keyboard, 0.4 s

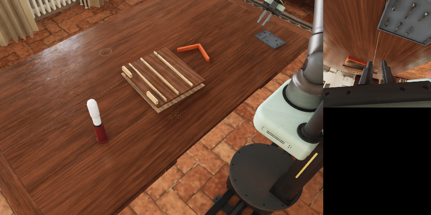R 539 859 1303, -57 68 -46, 77 26 -58, 18. Base. Camera 963, 0 77 63, 100 0 0

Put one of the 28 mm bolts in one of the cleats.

> d35 f32 w5 k9 e10 l6
